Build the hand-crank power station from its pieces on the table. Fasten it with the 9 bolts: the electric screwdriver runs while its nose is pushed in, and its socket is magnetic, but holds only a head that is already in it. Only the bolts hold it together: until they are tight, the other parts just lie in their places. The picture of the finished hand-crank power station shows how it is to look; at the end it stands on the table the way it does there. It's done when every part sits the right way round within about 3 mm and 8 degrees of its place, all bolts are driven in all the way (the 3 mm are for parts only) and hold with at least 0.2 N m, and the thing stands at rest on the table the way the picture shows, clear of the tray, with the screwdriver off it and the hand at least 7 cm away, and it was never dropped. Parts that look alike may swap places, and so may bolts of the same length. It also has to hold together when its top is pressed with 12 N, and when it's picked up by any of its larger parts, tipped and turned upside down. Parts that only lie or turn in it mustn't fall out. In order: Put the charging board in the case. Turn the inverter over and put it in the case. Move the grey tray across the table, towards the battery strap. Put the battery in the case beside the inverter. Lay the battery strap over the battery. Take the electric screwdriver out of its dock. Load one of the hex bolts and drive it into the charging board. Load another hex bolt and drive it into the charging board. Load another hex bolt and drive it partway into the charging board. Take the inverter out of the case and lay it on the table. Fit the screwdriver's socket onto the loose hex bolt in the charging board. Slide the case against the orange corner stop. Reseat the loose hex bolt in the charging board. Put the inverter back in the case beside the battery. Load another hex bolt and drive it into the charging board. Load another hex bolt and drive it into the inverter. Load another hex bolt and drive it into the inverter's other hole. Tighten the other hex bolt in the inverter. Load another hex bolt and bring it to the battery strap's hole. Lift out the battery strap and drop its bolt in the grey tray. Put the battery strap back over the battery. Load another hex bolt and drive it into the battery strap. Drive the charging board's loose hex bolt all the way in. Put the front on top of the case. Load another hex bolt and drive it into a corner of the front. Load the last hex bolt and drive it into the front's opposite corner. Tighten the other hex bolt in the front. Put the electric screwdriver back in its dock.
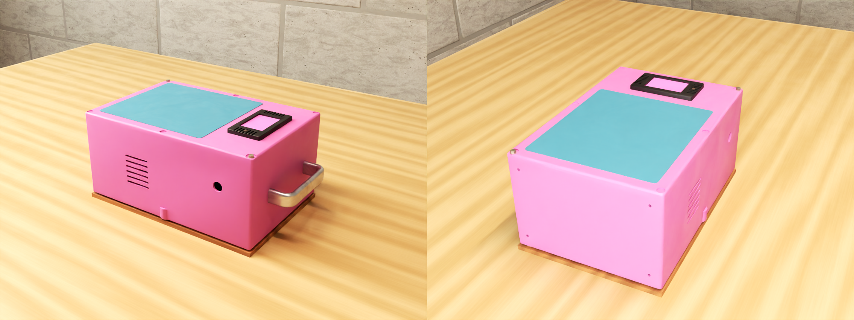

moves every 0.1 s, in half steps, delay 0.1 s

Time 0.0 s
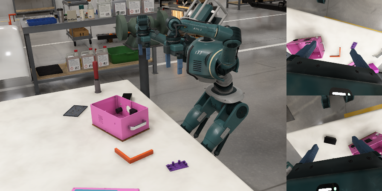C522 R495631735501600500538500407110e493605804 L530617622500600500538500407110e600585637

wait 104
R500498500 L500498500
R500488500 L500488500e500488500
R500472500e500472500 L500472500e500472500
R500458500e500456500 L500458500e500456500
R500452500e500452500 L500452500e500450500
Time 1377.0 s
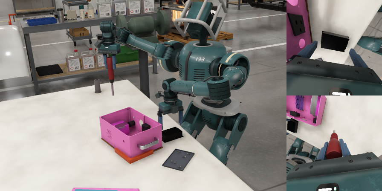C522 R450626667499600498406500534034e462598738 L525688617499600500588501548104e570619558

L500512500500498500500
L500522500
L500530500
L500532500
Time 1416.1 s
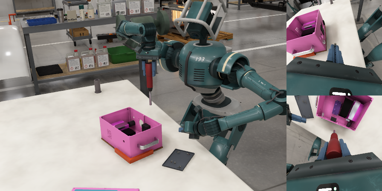C522 R503624622499600499406499534034e472579691 L534678589448538576584536540002e634635555

R578496435e561488428 L495470530561488482500
R576494437 L487478534542492488500
R576496439 L481486537524496493500
R562504450 L481492531e484502495
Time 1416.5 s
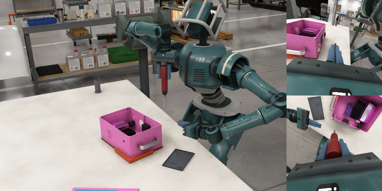C522 R520624608499600499406499534034e485577675 L533672595443511581582503558002e634638556

R547514462 L485496523502500498500
R527516477 L492498512
R510514490
R500508498
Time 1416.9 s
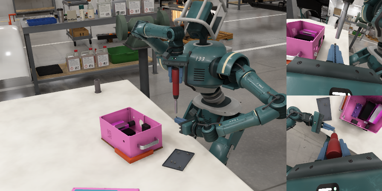C522 R531626599499600498406499534034e493577665 L530671600442508581581499558002e631639555

hold
hold
hold
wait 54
R500502502
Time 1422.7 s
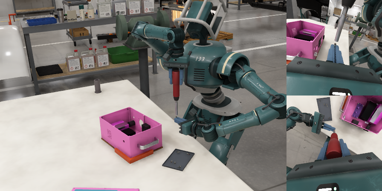C522 R531627599499600498406499534034e493578665 L530671600442508581581499558002e631639555

R500506504
R500508502
R500510500
R500510500
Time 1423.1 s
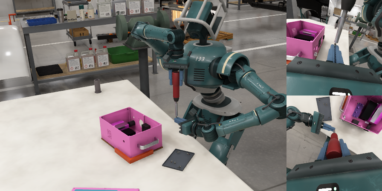C522 R531629599499600498406499534034e492578665 L530671600442508581581499558002e631639555

R500510502
R500508502
R500510500
R500512500
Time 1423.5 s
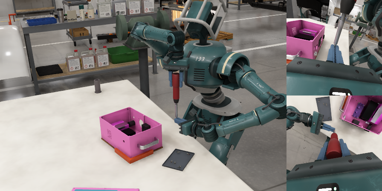C522 R531630599499600498406499534034e492579665 L530672600442509581581499558002e631639555

R500514500
R498512502
hold
R500508500
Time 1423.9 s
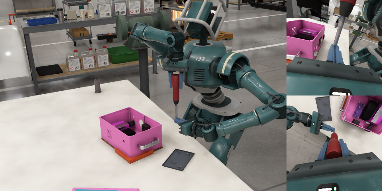C522 R530632599499600498406500534034e491579665 L530672600442509581581499558002e631639555

hold
R500506500
hold
R500500500
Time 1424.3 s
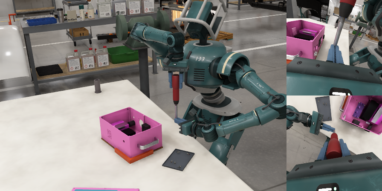C522 R530632599499600498406499534034e491579665 L530672600442509581582499558002e631639555

R500494498
R500494498
hold
hold
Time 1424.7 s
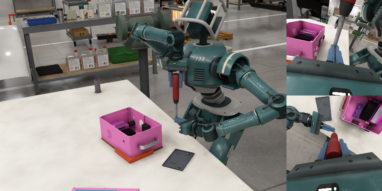C522 R530631599499600499406499534034e492579665 L530671600442509581581499558002e631639555

hold
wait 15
L500498500500500500515
L500498500500500500508
hold
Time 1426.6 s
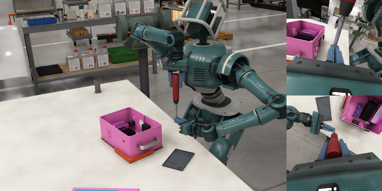C522 R530631599499600498406499534034e492579665 L530671600442509581582499558008e631639555

R502500502 L498498500
hold
hold
R500498500
R502494500 L502498498
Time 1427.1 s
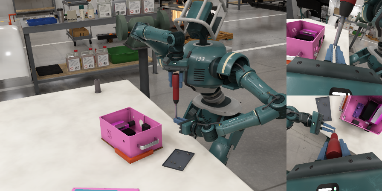C522 R530631599498600498406499534034e492579665 L530671600442509581581499558010e631639555

R502488500 L504498496
R502480500 L504500496
R500476500 L504500494
R500480500 L504500494
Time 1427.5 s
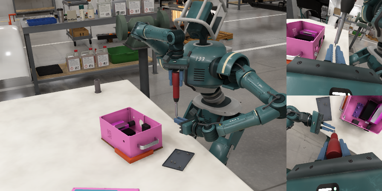C522 R531628599499600498406499534034e492578665 L530671599442509581582499558010e632639555

R500486500 L504500494
R500492500
hold
hold
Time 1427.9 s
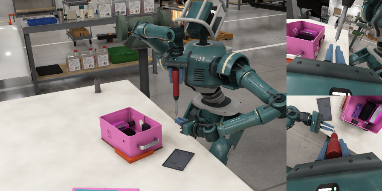C522 R531626599499600498406499534034e493578665 L531671598442509581581499558010e632638555

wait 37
R498498500
R490498502 L500502500500502492500
R474498503 L502504498499504480500
R450500504 L502508494495506460500
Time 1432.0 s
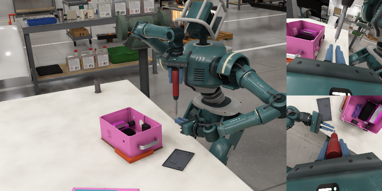C522 R530626599499600498406499534034e492578665 L531671598443510581582498558010e632638555

R430502503 L500512490494506444500
R414500505 L500520488493504432500
R406498507500498500500 L501524486489502426500
R404498506 L503526482485498423500e449464482
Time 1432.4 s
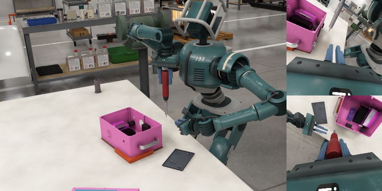C522 R516627600499600498406500534034e486580670 L531673596454532583578469555010e628634553

R406502505e471516523 L501526480483494423500
R418512503 L501528480479488423500
R436522502500500500500 L501532480475486427500
R460546503 L503538478471482429500
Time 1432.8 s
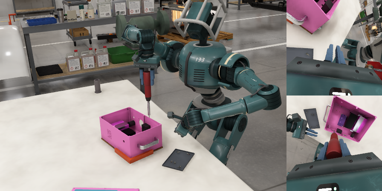C522 R497627601499600498406500533034e479583675 L531679592478562576549440563010e616625550

R478560501 L503534476467478431500
R492570502 L503536478460476434500
R498570502 L503536476458474438500
R500564502 L503538476454472442500
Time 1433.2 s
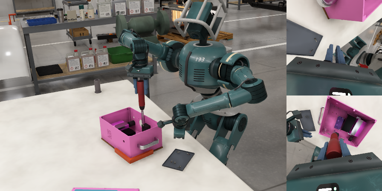C522 R491640601499600498406500533034e474589676 L532687587505582557507443582010e600618549

R500554500 L501538476450472446500
R500542500 L501534478452474454500
R500534500 L501530480453474462500
R500522500 L503524486465480473500e447500520
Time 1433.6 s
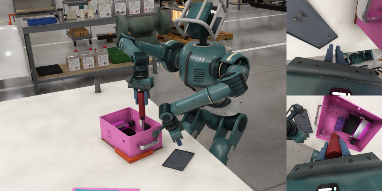C522 R490652601499600499406500533034e471594675 L532695582531590530473478594010e582612554

R500514500 L500514490477488483500e470512511
Re502496500 L500506496488496492500
L500502500
L500500500500500500500
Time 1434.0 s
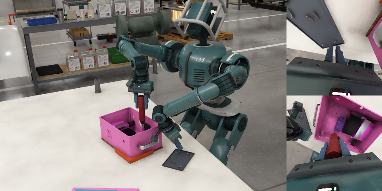C522 R490656601499600499406500534034e471596675 L532698580542589517462501592010e574613557

hold
hold
hold
hold
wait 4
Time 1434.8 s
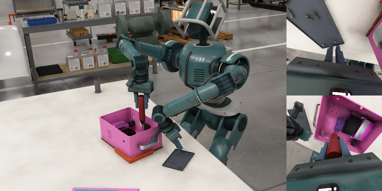C522 R490656601499600499406500533034e471595675 L532698580542589517462501592010e574613557

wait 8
R500500500
R500504498
R498506498
R498506498
R500504500
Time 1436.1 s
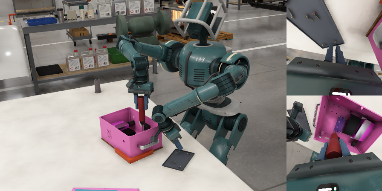C522 R490657601499600499406500533034e471596675 L532698580542589517462501592010e574613557

R502504500
R500504500
R500502500
R500498500
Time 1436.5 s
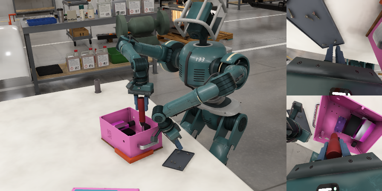C522 R490658601499600499406500533034e471597675 L532698580542589517462501592010e574613557

hold
hold
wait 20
R498496500
R498498500
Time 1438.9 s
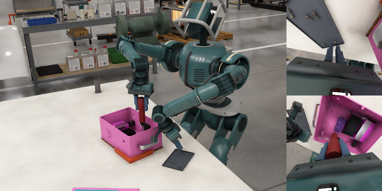C522 R490658601499600499406500533034e471597674 L532698580542589517462501592010e574613557

R500502500
R500504502
R500498500
R500498500
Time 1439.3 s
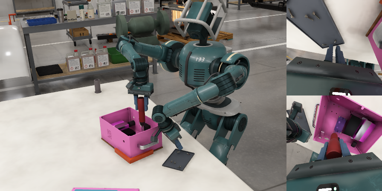C522 R490658601499600498406500533034e471597675 L532698580542589517462501592010e574613557

hold
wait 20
R500496500
hold
R500500500
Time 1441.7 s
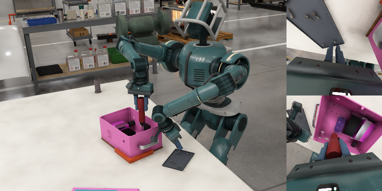C522 R490658601499600499406500533034e471597675 L532698580542589517462501592010e574613557

R500504500
R500506502
R500498500
R500498500
hold
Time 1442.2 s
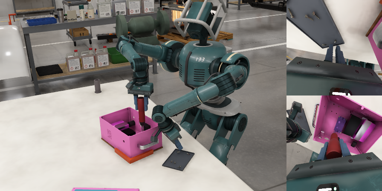C522 R490658601499600499406500533034e471597675 L532698580542589517462501592010e574613557

hold
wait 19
R502496502
hold
R502498500
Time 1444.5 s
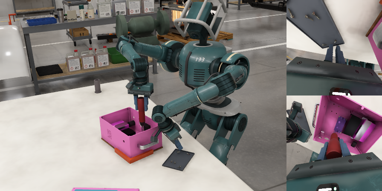C522 R490658601499600499406500533034e471597675 L532698580542589517462501592010e574613557

R500502498
R500504500
R500504500
R500504500
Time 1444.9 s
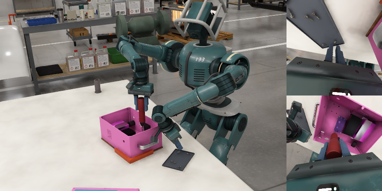C522 R490659601499600499406500533034e471597674 L532698580542589517462501592010e574613557

R500504500
R500504500
R500504500
R502504500
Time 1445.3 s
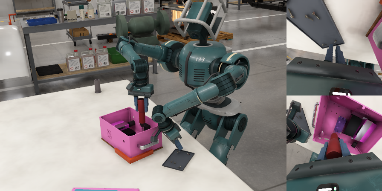C522 R490660601499600499406500533034e471597674 L532698580542589517462501592010e574613557

R500504500
R500498500
hold
hold
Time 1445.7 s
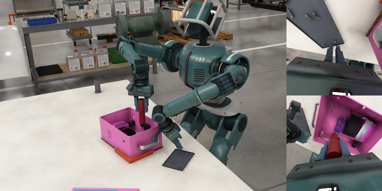C522 R490660601499600499406500533034e471597674 L532698580542589517462501592010e574613557

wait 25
R502504500
R502508500
R500510500
R500510500
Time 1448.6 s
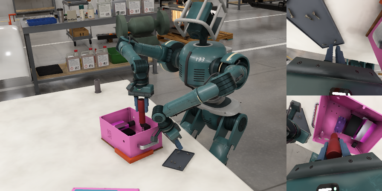C522 R490660601499600499406499533034e471597674 L532698580542589517462501592010e574613557

hold
hold
hold
hold
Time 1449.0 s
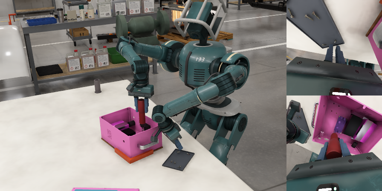C522 R490661601499600499406499533034e471598674 L532698580542589517462501592010e574613557

hold
R500508500
hold
hold
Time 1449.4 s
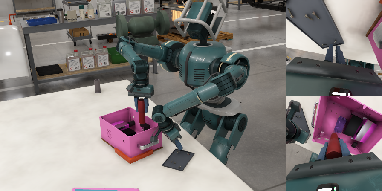C522 R490661601499600499406499533034e470598674 L532698580542589517462501592010e574613557

hold
hold
hold
hold
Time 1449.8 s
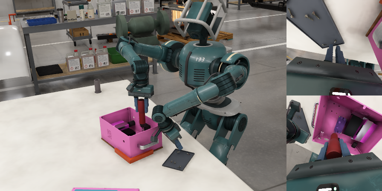C522 R490661601499600499406499533034e470598674 L532698580542589517462501592010e574613557

hold
R500508500
hold
hold
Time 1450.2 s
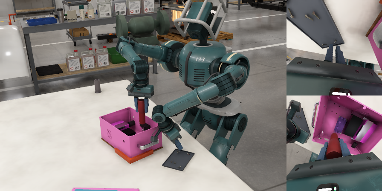C522 R490661601499600498406500533034e470598674 L532698580542589517462501592010e574613557

hold
R500508500
hold
hold
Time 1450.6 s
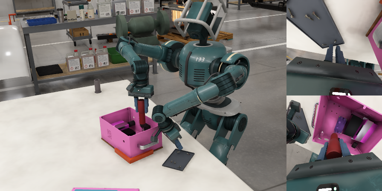C522 R490661601499600498406500533034e470598674 L532698580542589517462501592010e574613557

hold
hold
hold
hold
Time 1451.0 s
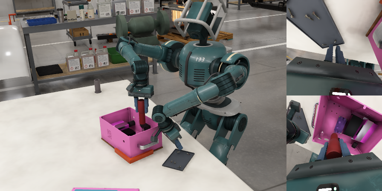C522 R490661601499600498406500533034e470598674 L532698580542589517462501592010e574613557

R500508502e480556497
hold
hold
hold
